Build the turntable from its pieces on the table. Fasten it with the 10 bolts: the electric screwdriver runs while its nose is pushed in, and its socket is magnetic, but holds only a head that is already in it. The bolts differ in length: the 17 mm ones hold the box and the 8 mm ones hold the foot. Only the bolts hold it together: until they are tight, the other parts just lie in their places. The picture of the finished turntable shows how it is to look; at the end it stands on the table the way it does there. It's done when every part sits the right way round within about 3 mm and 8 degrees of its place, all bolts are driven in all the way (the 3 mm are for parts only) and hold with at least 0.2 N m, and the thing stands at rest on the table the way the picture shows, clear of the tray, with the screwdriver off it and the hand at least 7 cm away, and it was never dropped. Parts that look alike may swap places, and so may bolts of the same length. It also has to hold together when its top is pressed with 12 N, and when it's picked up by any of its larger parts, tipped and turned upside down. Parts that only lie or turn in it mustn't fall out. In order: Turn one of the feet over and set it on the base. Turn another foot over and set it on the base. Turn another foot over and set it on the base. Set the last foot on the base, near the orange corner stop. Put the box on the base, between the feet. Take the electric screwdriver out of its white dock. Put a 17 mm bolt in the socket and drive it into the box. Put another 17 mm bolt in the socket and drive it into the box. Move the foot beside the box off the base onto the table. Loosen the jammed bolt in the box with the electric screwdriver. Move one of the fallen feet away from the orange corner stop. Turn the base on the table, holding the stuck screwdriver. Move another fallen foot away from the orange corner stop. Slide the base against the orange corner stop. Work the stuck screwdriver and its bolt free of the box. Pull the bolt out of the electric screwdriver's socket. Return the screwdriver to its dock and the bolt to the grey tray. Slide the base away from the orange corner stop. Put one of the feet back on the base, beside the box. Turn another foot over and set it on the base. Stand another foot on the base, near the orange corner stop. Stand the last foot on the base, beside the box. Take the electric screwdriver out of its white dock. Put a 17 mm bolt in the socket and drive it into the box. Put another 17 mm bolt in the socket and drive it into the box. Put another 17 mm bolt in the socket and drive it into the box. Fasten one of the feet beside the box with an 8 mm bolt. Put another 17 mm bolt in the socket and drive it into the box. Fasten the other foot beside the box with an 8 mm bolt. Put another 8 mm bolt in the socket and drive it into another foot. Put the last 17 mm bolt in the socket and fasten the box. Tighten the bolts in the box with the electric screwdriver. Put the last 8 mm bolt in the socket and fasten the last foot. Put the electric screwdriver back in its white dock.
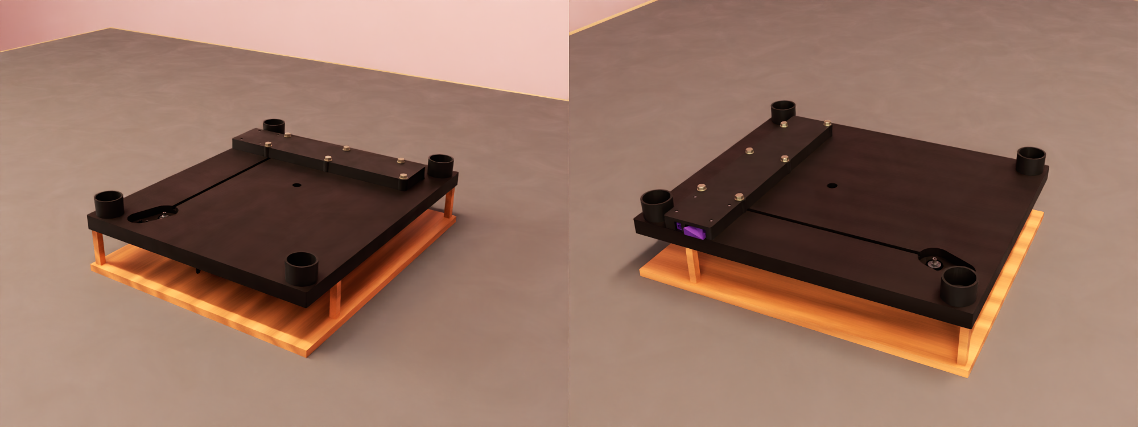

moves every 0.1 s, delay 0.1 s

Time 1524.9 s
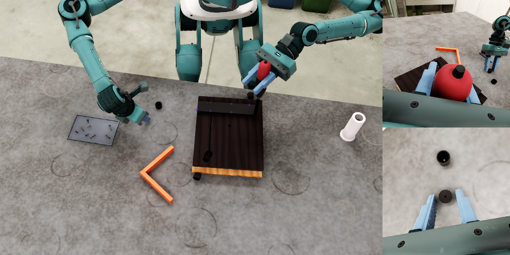C557 R461765431532589534577497436033e415699478 L542713418428535440438508578034e647707485

hold
hold
L500503501
hold
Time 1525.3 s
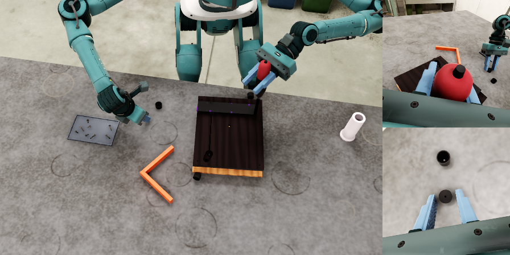C557 R461765431532589534577497436033e415699478 L541713418428535440438508578034e647707486

hold
hold
hold
hold
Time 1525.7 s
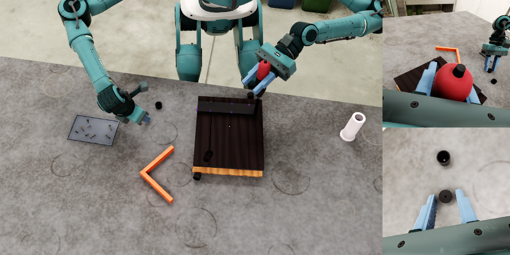C557 R461765431532589534577497436033e415699478 L541713418428535440438507578034e647707486

hold
hold
hold
hold
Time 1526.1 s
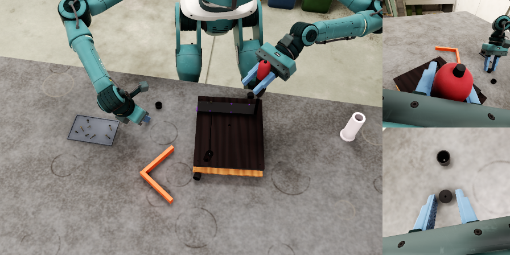C557 R461765431532589534577497436033e415699478 L541713418428535440438507578034e647707486

hold
hold
hold
hold
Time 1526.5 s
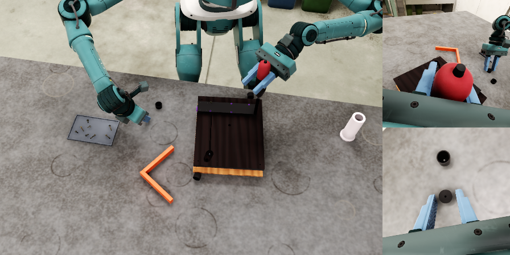C557 R461765431532589534577497436033e415699478 L541713418428535440438507578034e647707486

hold
hold
hold
hold
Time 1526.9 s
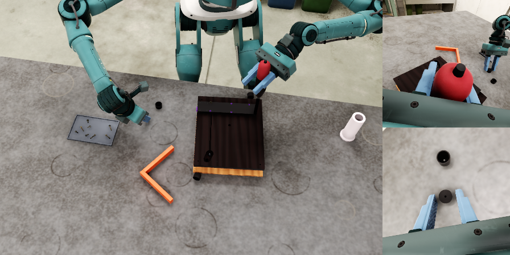C557 R461765431532589534577497436033e415699478 L541713418428535440438507578034e647707486

L500503501
hold
hold
L501502501
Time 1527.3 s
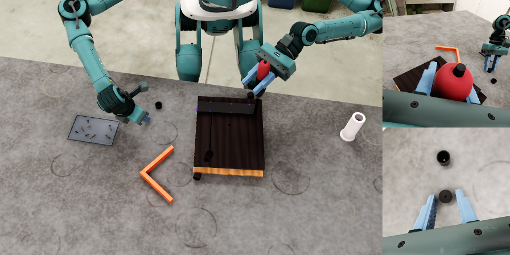C557 R461765431532589534577497436033e415699478 L541713418428535440438507578034e647707485

hold
hold
L500503501
L500503501
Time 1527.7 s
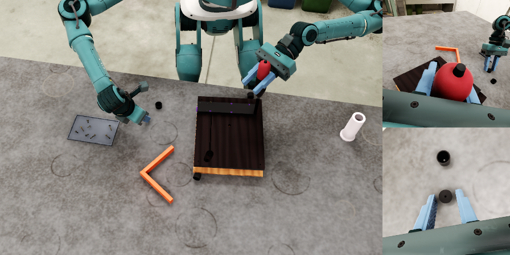C557 R461765431532589534577497436033e415699478 L541713418428535440438507578034e647707486

hold
hold
hold
hold
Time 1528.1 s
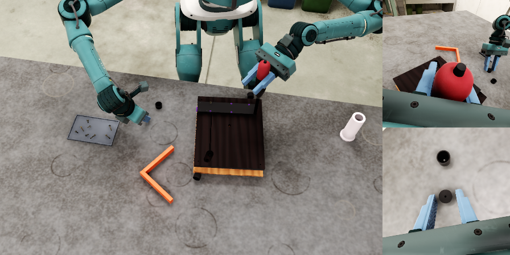C557 R461765431532589534577497436033e415699478 L541713418428536440438507578034e647707485

hold
hold
L501502501
hold
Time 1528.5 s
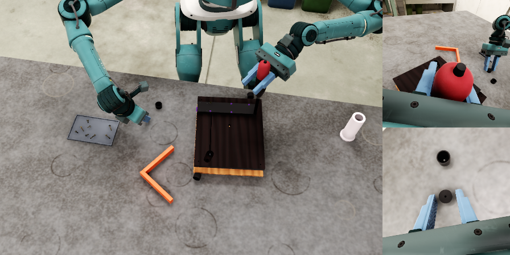C557 R461765431532589534577497436033e415699478 L541713418428535440438507578034e647707486

hold
hold
hold
hold
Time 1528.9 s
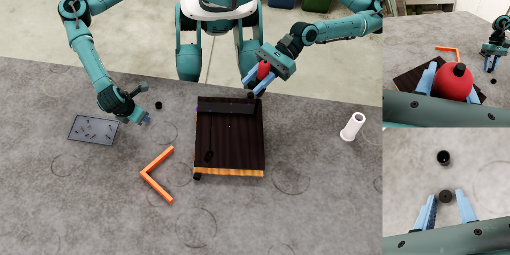C557 R461765431532589534577497436033e415699478 L541713418428535440438507578034e647707486

hold
hold
hold
hold
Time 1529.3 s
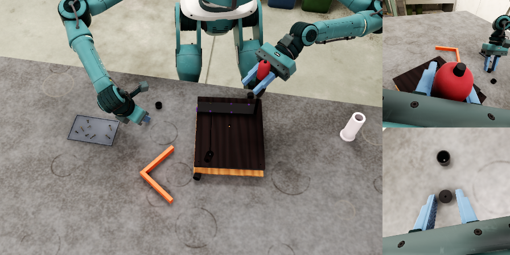C557 R461765431532589534577497436033e415699478 L541713418428536440438507578034e647707485

hold
hold
hold
hold
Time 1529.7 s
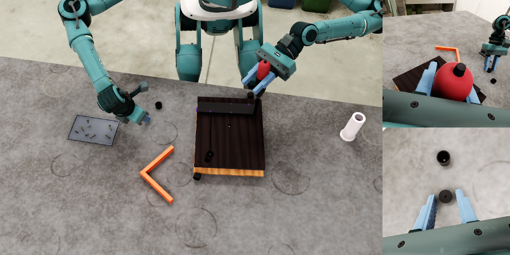C557 R461765431532589534577497436033e415699478 L541713418428535440438507578034e647707486

hold
hold
hold
hold
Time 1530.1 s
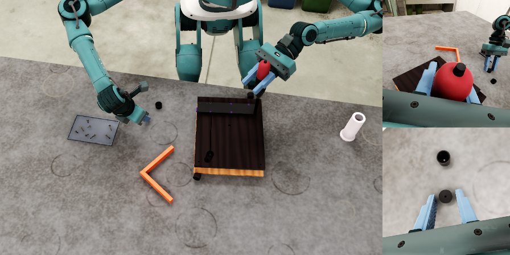C557 R461765431532589534577497436033e415699478 L541713418428536440438507578034e647707485

hold
hold
hold
hold
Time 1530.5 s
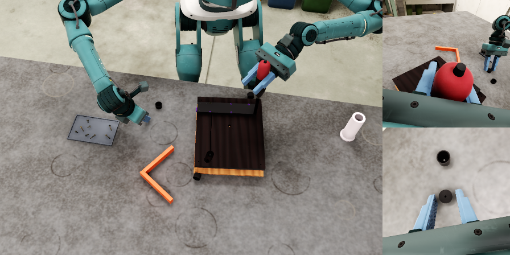C557 R461765431532589534577497436033e415699478 L541713418428535440438507578034e647707486

hold
hold
hold
hold
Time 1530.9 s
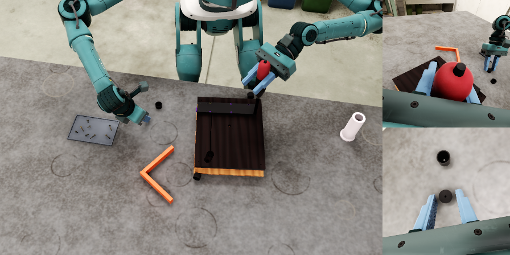C557 R461765431532589534577497436033e415699478 L541713418428535440438507578034e647707486

hold
hold
hold
hold
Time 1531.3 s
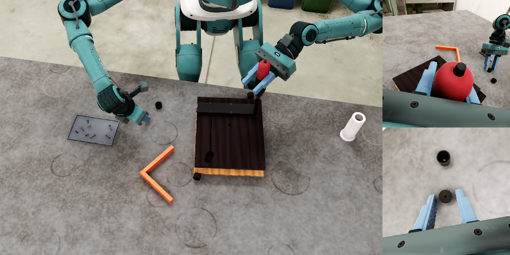C557 R461765431532589534577497436033e415699478 L541713418428536440438507578034e647707486

hold
hold
hold
hold
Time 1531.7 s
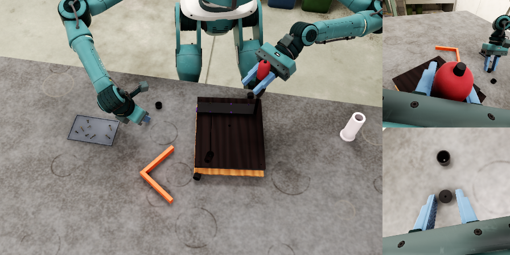C557 R461765431532589534577497436033e415699478 L541713418428535440438507578033e647707486

hold
hold
hold
hold
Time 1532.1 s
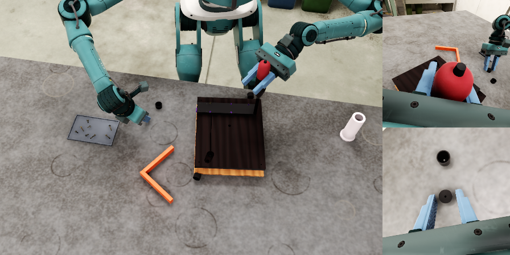C557 R461765431532589534577497436033e415699478 L541713418428535440438507578034e647707486

hold
hold
R500499500
R500489500
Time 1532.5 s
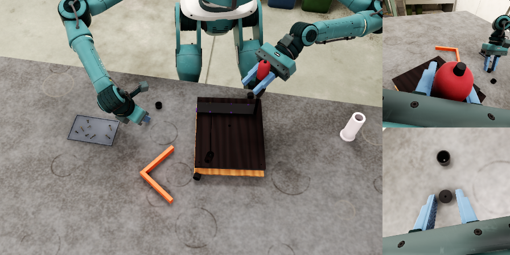C557 R461765431532589534577497436033e415699478 L541713418428535440438507578034e647707486

R501478499500501501491
R507475495500509501500
R514476490501519501500
R520483486502526502500
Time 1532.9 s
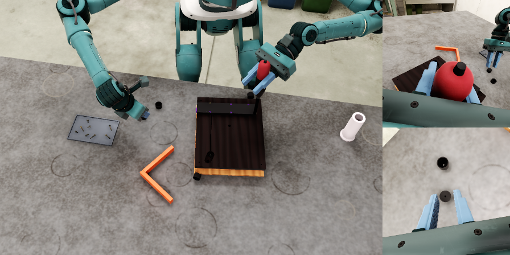C557 R462757430533589532573497432024e414697479 L541713418428535440438507578034e647707486

R523491482502530502500
R522495481501532502500
R522496481501533502500
R522496482501532502500e503494496
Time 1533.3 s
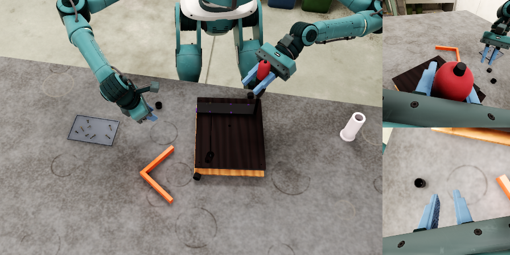C557 R471752424541590518537501407024e415696478 L541713418428536440438507578034e647707486

R523496481501532502500
R523495481501532502500
R521496482502532502500
R521495482501533502500
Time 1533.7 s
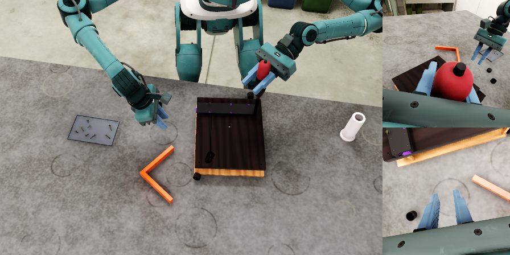C557 R482750416541591499489504401024e417694475 L541713418428536440438507578034e647706486

R521495481501533502500
R521495481501532502500e514490485
R520496482502532502500
R520495482501533502500
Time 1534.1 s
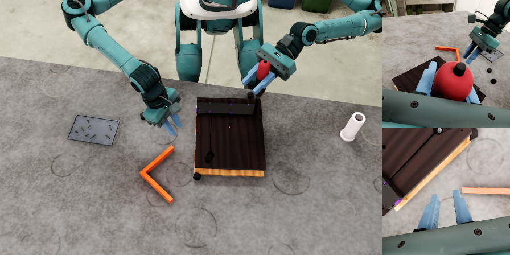C557 R492748408533593482443505418024e421691470 L541713418428535440438507578034e647707486

R519496482501533502500
R519495482501533502500
R519496483502533502500e531489480
R520495484501533502500
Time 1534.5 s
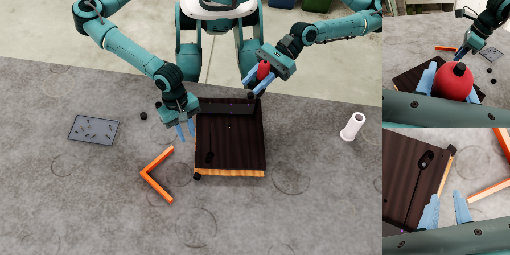C557 R501746400518594471411504455024e431687461 L541713418428536440438507578034e647706486

R519495484501532502500
R518495484502532502500
R518495485502532502500 L500503501
R517499487501529502500 L501502501
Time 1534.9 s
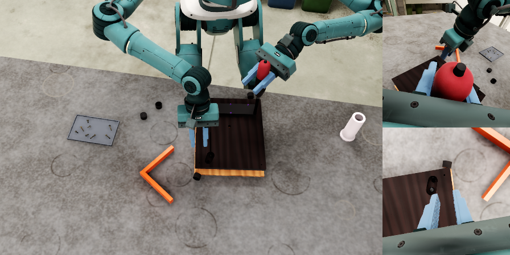C557 R511744391498595470400500509024e452683451 L541713418428535440438507578034e647707486

R515504489500525502500
R509511493500515502500
R504516498500506501500 L500502501
R500512500
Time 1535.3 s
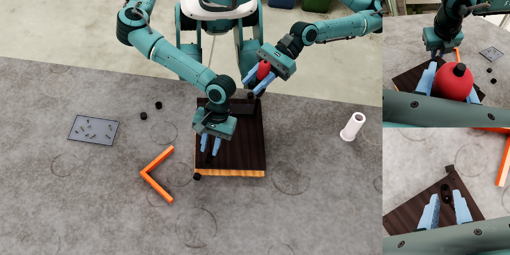C557 R516747387486595473408497538024e463685448 L541713418428535440438507578034e647707486

R500505500
L500502501
R500500500
hold
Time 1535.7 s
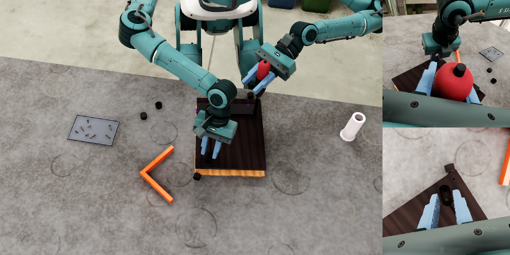C557 R516749387486595473408497539024e463686448 L541713418428535440438507578034e647707486

hold
L501502501
hold
hold
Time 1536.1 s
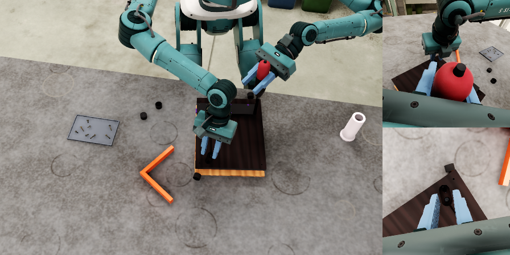C557 R516749387486595473408498539024e463686448 L541713418428535440438507578034e647707486

hold
hold
hold
hold
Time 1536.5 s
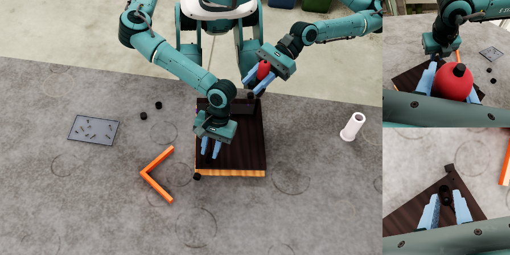C557 R516749387486595473408498539024e463686448 L541713418428536440438507578034e647707486

hold
hold
hold
hold
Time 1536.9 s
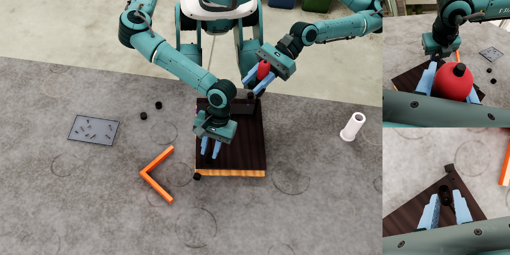C557 R516749387486595473408498539024e463686448 L541713418428535440438507578034e647707486

hold
hold
hold
hold
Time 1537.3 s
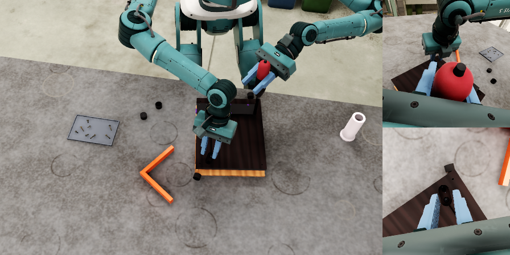C557 R516749387486595473408498539024e463686448 L541713418428535440438507578034e647707486

hold
hold
hold
hold
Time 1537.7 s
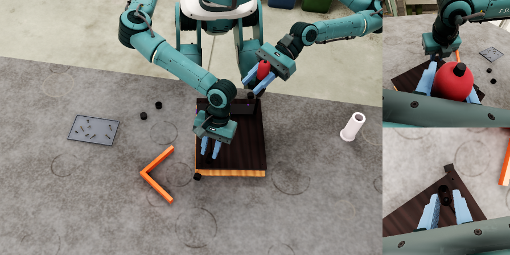C557 R516749387486595473408498539024e463686448 L541713418428535440438507578034e647707486

hold
hold
hold
hold
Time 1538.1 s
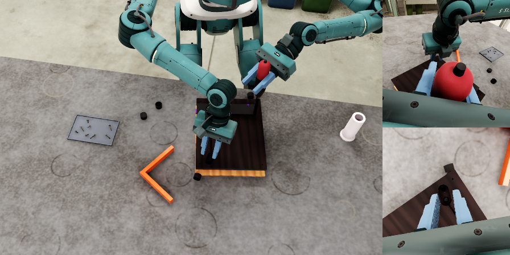C557 R516749387486595473408498539024e463686448 L541713418428535440438507578034e647707486

hold
hold
hold
hold
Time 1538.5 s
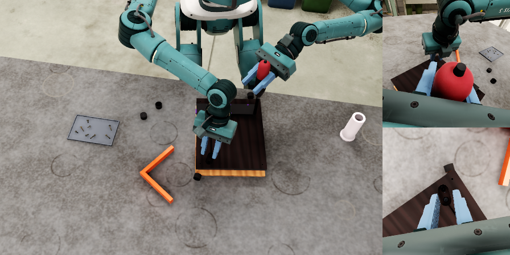C557 R516749387486595473408498539024e463686448 L541713418428536440438507578034e647707486

hold
hold
hold
hold
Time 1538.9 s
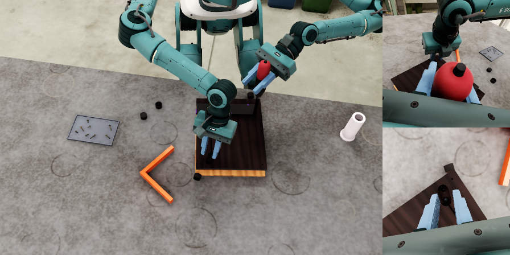C557 R516749387486595473408498539024e463686448 L541713418428536440438507578034e647707486

L500502500
hold
hold
hold
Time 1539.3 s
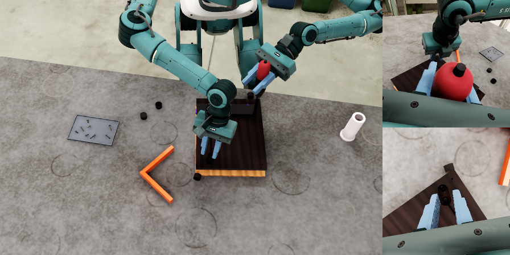C557 R516749387486595473408498539024e463686448 L541713418428535440438507578033e647707486

L501502501
hold
hold
hold
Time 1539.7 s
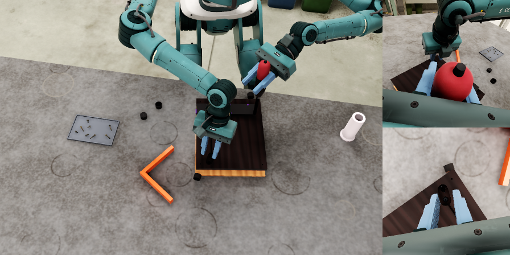C557 R516749387486595473408498539024e463686448 L541713418428536440438507578034e647707486

hold
hold
hold
hold
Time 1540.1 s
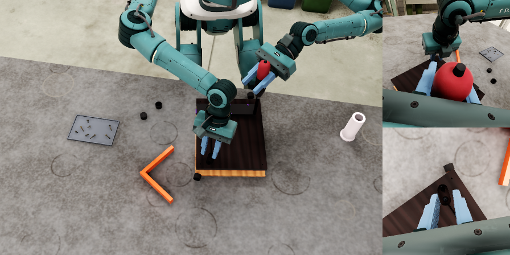C557 R516749387486595473408498539024e463686448 L541713418428535440438507578034e647707486

hold
hold
R500500500500500500476
R501503499503499499500
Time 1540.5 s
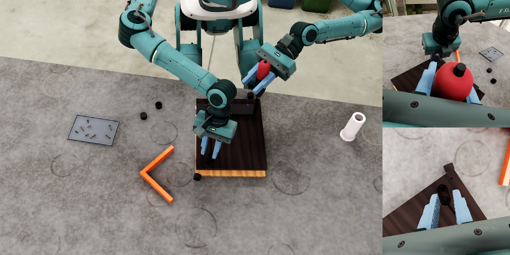C557 R516749387486595473408498539024e463686448 L541713418428536440438507578034e647707486

R502506498506498497500
R503508498508498497500
R503508498508498497500
R502505498505498498500
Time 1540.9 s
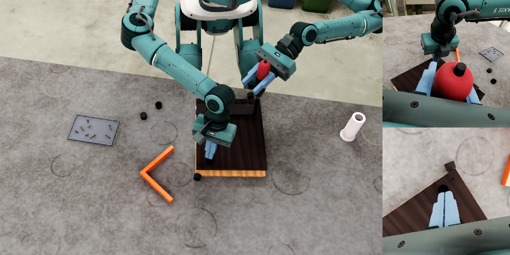C557 R516751386489597480407497537000e465688448 L541713418428535440438507578034e647707486

R500502499502499499500
hold
hold
hold
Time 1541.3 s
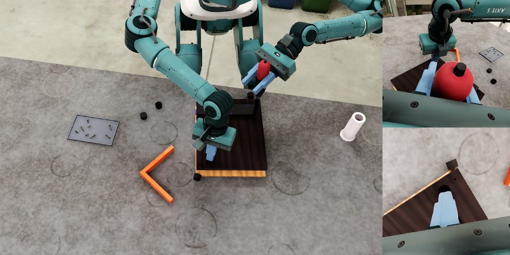C557 R517752385492598484406498535000e467690448 L541713418428536440438507578034e647707486

hold
hold
hold
hold
